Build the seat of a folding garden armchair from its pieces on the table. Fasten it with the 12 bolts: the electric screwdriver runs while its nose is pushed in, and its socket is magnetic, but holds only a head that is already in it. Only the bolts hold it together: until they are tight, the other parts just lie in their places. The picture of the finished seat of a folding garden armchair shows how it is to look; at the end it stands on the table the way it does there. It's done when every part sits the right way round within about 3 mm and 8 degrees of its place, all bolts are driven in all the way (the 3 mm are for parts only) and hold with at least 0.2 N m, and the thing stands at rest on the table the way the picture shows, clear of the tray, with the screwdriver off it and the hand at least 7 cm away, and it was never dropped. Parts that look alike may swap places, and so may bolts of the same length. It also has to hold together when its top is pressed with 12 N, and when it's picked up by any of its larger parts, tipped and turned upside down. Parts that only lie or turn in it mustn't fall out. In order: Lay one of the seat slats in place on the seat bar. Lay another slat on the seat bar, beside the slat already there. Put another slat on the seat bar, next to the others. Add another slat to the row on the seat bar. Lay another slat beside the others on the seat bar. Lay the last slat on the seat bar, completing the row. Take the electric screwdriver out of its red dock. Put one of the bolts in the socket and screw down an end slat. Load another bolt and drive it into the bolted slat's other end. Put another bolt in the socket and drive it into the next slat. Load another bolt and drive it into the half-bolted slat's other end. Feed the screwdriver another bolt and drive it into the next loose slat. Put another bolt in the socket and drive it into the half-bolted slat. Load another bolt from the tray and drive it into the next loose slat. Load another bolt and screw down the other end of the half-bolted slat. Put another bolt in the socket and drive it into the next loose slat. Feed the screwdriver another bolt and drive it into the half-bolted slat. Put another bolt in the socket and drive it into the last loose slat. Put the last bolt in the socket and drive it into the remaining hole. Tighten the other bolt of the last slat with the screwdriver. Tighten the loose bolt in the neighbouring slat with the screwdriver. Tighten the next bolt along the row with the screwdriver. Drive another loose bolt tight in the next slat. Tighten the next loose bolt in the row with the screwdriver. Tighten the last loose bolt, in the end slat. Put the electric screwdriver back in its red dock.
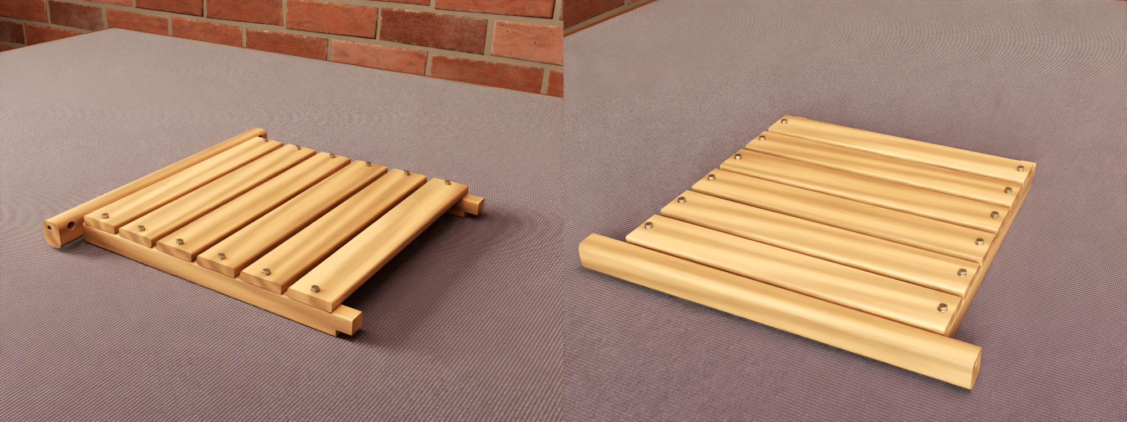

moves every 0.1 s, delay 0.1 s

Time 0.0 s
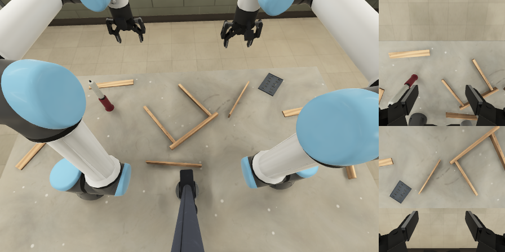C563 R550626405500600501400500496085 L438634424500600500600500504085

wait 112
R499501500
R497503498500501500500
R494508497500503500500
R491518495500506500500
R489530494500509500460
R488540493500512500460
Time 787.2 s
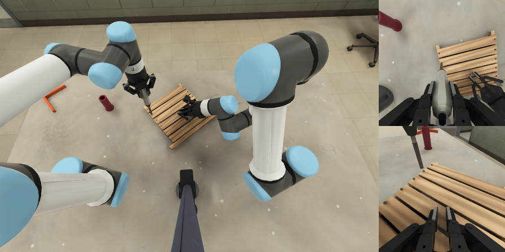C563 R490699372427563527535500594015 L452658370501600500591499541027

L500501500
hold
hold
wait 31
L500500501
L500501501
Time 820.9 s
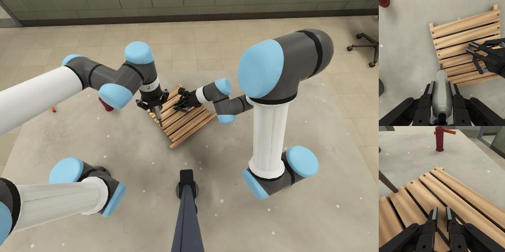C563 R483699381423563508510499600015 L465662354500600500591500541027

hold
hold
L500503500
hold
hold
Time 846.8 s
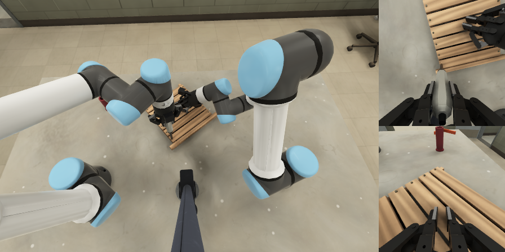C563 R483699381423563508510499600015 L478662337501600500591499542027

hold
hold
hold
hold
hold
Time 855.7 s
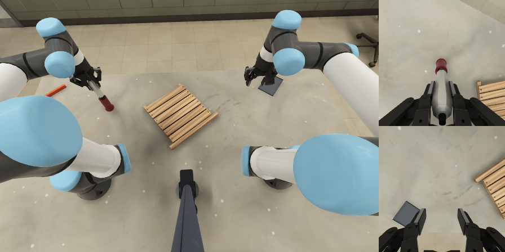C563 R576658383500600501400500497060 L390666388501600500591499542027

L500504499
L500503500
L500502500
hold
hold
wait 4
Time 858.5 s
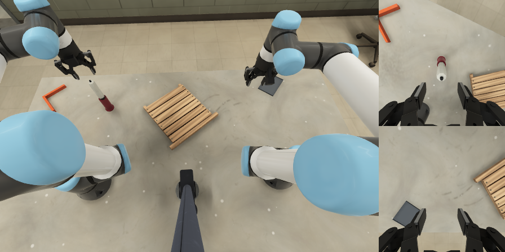C563 R576658383500600501400500497060 L391645388500600501591499541061

hold
hold
hold
hold
hold
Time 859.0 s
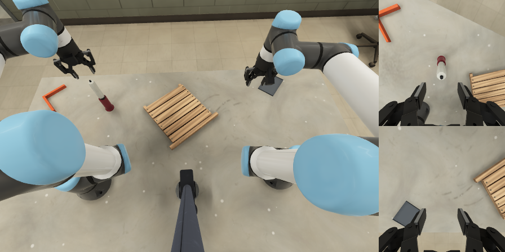C563 R576658383500600501400500497060 L391644388501600500591499541061

hold
hold
hold
hold
hold
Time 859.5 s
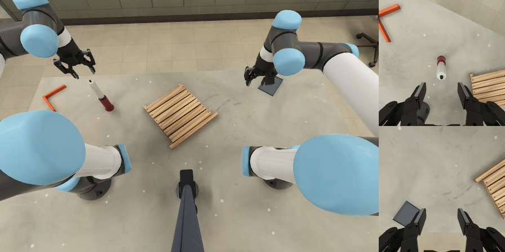C563 R576658383500600501400500497060 L391644388501600500591499541061

done
